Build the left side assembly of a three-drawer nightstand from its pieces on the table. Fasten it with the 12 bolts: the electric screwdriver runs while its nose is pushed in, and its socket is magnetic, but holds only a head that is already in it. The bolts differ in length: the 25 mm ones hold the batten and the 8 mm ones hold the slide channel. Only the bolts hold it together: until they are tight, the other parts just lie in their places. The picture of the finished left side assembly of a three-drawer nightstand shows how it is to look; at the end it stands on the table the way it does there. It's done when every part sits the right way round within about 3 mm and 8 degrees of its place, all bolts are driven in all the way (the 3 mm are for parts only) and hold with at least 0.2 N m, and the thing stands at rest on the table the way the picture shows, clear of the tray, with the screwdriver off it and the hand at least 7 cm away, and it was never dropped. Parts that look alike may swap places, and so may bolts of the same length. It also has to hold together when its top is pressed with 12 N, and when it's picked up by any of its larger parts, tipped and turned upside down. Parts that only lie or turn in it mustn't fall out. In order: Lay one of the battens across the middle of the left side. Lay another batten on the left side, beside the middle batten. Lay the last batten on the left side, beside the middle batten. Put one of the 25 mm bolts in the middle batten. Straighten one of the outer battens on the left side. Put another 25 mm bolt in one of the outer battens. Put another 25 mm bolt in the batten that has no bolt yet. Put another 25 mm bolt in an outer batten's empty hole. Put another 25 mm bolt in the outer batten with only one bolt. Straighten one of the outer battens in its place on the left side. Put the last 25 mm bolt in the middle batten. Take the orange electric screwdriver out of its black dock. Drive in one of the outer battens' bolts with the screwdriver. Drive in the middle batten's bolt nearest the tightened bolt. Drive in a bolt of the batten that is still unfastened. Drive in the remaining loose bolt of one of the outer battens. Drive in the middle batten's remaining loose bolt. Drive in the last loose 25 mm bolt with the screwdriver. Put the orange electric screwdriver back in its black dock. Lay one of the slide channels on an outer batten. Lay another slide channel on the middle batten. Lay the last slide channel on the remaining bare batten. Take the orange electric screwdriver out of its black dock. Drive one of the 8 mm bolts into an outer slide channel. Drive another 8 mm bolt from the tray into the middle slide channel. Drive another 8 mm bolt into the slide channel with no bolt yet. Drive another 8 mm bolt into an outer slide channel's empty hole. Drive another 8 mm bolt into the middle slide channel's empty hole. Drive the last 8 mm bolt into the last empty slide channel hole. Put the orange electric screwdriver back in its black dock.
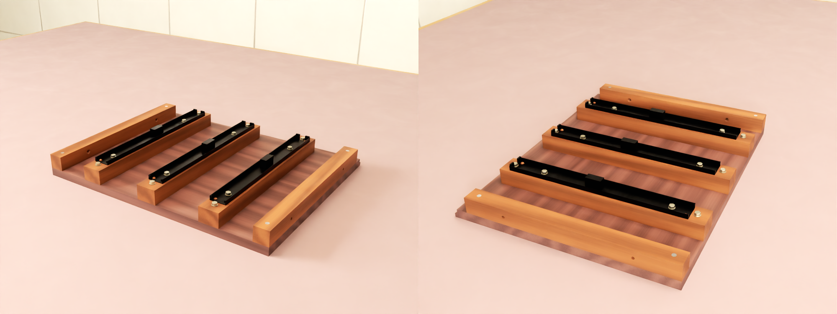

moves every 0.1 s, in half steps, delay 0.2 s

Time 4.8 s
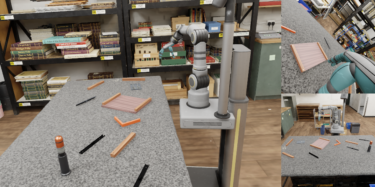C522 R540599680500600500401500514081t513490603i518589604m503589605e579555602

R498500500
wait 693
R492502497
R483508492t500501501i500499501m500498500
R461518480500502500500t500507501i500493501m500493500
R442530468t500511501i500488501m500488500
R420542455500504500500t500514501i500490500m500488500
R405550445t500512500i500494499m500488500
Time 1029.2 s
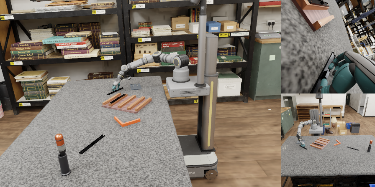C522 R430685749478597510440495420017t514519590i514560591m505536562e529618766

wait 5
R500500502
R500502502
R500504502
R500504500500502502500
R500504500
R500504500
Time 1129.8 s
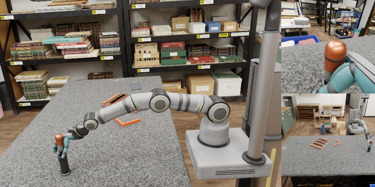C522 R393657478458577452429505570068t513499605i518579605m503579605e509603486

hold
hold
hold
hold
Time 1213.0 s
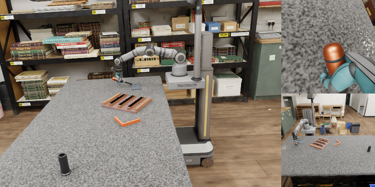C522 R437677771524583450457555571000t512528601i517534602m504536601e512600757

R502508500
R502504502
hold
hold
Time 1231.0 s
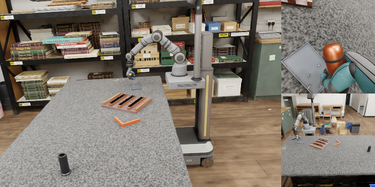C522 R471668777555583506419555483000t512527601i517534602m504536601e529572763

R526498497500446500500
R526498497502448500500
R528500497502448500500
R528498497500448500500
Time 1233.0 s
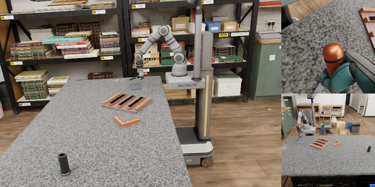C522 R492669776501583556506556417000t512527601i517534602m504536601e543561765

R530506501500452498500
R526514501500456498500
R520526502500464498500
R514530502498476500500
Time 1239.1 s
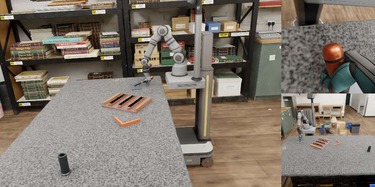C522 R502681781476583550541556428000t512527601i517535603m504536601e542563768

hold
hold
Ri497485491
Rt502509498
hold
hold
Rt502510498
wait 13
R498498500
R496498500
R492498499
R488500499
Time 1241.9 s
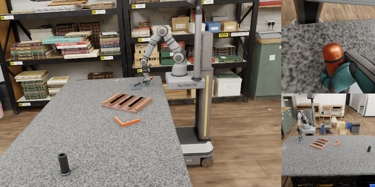C522 R501681781476583550542556428000t512527601i517534602m504536601e541563768

R486496500
R486496500
R488496497t503511497
hold
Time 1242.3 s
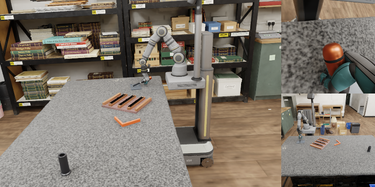C522 R498681780476583550541556428000t512527601i517534602m504536601e539564768

R492498499
R494498499i497486492
R494498499
R494498499t502510498
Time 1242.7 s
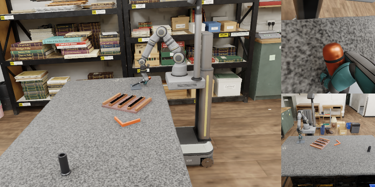C522 R497681780476583550542556428000t512527601i517534602m504536601e539564768

R500498500t502509498
Ri497484490
hold
hold
Rt502510497
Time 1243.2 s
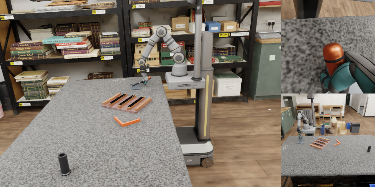C522 R496681780476583550542556428000t513527601i517535603m504536601e539564768

Ri497485490
hold
Ri497484490
hold
Ri497486491
Ri497486492
hold
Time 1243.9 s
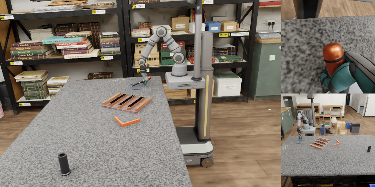C522 R496681780476583550541556428000t512527601i517534602m504536601e539564768

hold
hold
hold
hold
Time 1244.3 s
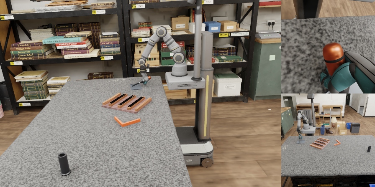C522 R496681780476583550541556428000t513528601i517535603m504536601e539564768

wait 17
R502498500
R504498502
R508498501
R510498503t502509498
R510498501
R508498501
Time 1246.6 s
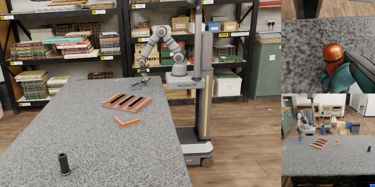C522 R497681780476583550541556428000t513528601i517535603m504536601e539564768

hold
Ri497486491
hold
hold
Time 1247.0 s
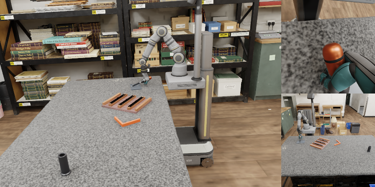C522 R498681780476583550541556428000t512527601i517534602m504536601e540564768

Ri497484490
hold
Ri497486492
hold
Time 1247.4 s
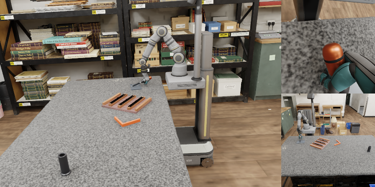C522 R498681780476583550541556428000t512527601i517534602m504536601e540564768

hold
Rt501510498i497484490
hold
hold
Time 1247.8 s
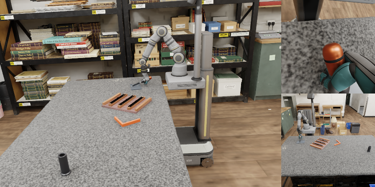C522 R498681780476583550541556428000t513527601i517535603m504536601e540564768

hold
hold
hold
hold
hold
hold
Rt503511497i498487492
hold
hold
Ri497486491
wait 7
Ri497486492
hold
Ri497486491
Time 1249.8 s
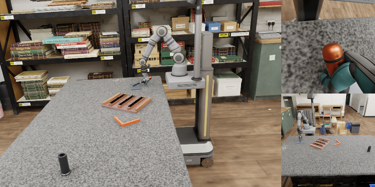C522 R498681780476583550541556428000t512527601i517534602m504536601e540564768

hold
hold
Ri497484490
hold
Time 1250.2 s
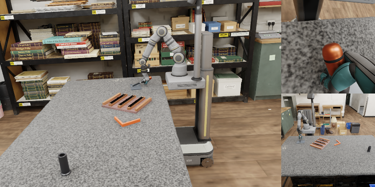C522 R498681780476583550541556428000t512527601i517534602m504536601e540564768

hold
Ri497486492
hold
hold
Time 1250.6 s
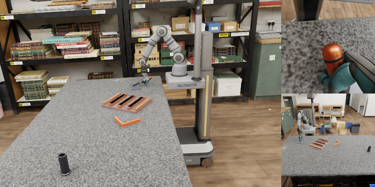C522 R498681780476583550541556428000t512527601i517535603m504536601e540564768

hold
Rt502509498
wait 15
Rt501510497
R502498500496500500500
R502498498492504499500
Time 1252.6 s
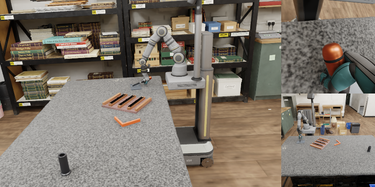C522 R498681780476583550541556428000t513527601i517535603m504536601e540564768

R502498496482508498500
R501500494473512495500
R501500494469512496500
R502500496471510497500
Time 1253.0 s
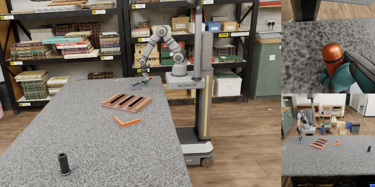C522 R499681780478586547540551424000t512528601i517535603m504536601e540564769

R500500498478508499500
Rt502510498
hold
R500498500
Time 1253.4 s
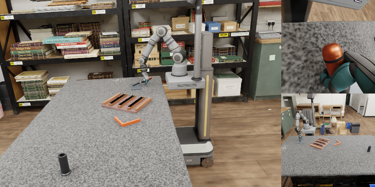C522 R499682779482592535537539416000t512528601i517535603m504536601e540565775

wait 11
Rt503510497
R498498500
R496498502
R492500503
R490500503
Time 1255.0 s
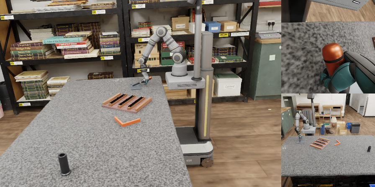C522 R499682779482593534536538415000t512527601i517534602m504536601e540566776

R490500501
R490498501
R492498501
R492496501
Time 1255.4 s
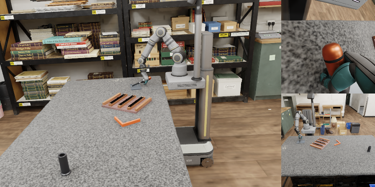C522 R497682779482593534536538415000t513527601i517534602m504536601e539566776

R492498501
R500498500
hold
hold
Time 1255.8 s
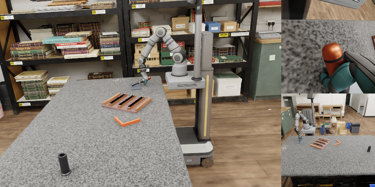C522 R497682779482593533536538415000t513527601i517534602m504536601e539567776

hold
hold
hold
hold
hold
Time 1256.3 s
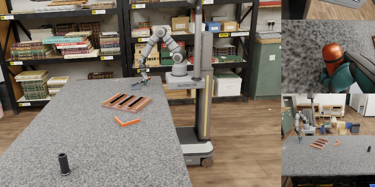C522 R497682779482593534536538415000t513527601i517534602m504536601e539566776

hold
Rt502510498
hold
hold
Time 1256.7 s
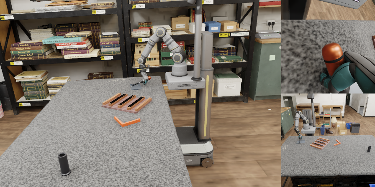C522 R497682779482593534536538415000t513527601i517534602m504536601e539566776

hold
hold
hold
hold
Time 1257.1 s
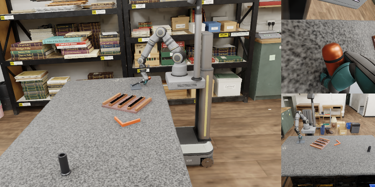C522 R497682779482593534536538415000t512527602i517534602m504536601e539566776

Rt502511497
hold
hold
hold
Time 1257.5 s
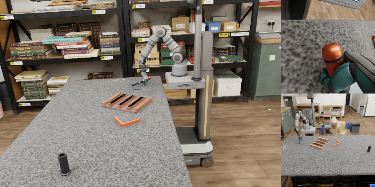C522 R497682779482593534536538415000t512527602i517534602m504536601e539566776

Rt502510497
hold
hold
hold
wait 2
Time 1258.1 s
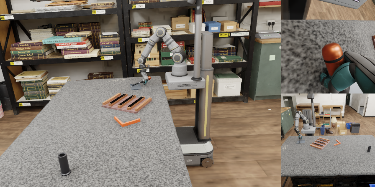C522 R497682779482593534536538415000t512528601i517534602m504536601e539566776

hold
hold
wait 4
R500498502
R502498502
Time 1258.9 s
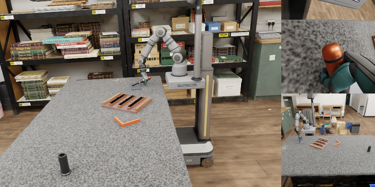C522 R497682779482593534536538415000t512528601i517534602m504536601e539566776

R504498502
R506500501
R508500501
R508502501
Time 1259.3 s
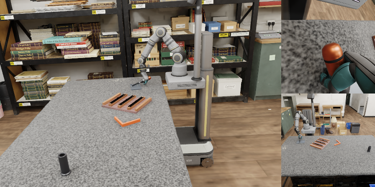C522 R497682779482593534536538415000t512528601i517534602m504536601e539566776

R508502501
R506502501
hold
R502500500
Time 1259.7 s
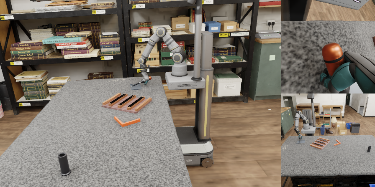C522 R499683779482593534536538415000t512528601i517534602m504536601e539566777

hold
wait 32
R500498498
R498496496
hold
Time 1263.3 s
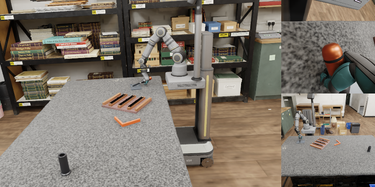C522 R499683779482593534536538415000t512528601i517534602m504536601e539566777

R498496496
R500498498
hold
hold
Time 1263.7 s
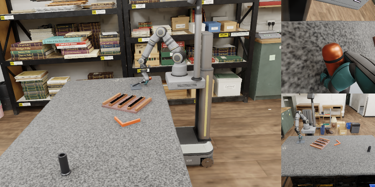C522 R499683779482593534536538415000t512528601i517534602m504536601e539566776

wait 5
Ri497487492
hold
hold
Ri497486491
Rt503510497
Ri497485491
hold
Ri497486492
R498498500
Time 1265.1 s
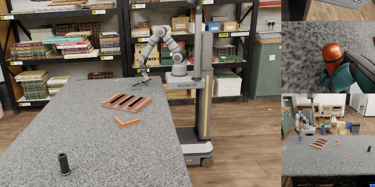C522 R499683779482593534536538415000t512528601i517535603m504536601e539566776

hold
R494498499
R494498499
R492498499
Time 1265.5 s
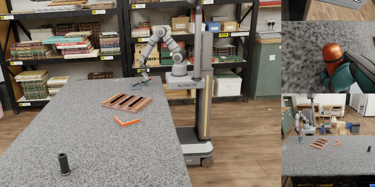C522 R499683779482593534536538415000t513528601i518536603m504536601e539566776

R492498499t501510498
R492498499
R492498499
hold
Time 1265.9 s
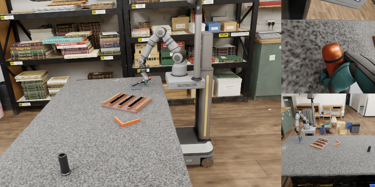C522 R497683778482593534536538415000t513527601i517535603m504536601e539567776

R494498501
R494498501
hold
R500498500
hold
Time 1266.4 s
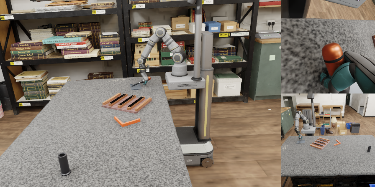C522 R497683778482593533536538415000t512527601i517535603m504536601e538567776

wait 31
R500498500
R502496500
R502494500
R504490500
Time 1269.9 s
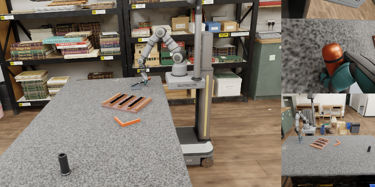C522 R497683778482593534536538415000t512527601i517534602m504536601e538567776

R506486501
R506482499
R502478496
R493478489
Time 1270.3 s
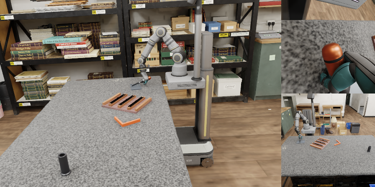C522 R497681778482592534536538415000t512527601i517534602m504536601e539566776

R482478482
R473480477
R471482475
R471486479
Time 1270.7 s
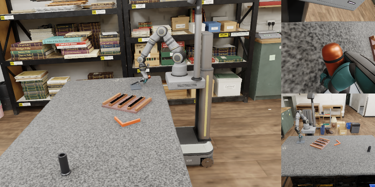C522 R496678777482592534536538415000t512527601i517534602m504536601e541565775

R478490484
R485492490
hold
hold
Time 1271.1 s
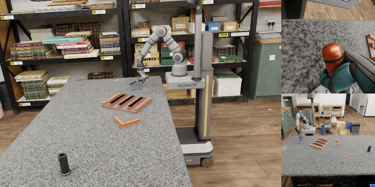C522 R492676773482593534536538415000t512527601i517534602m504536601e540565773

hold
hold
Ri497487492
hold
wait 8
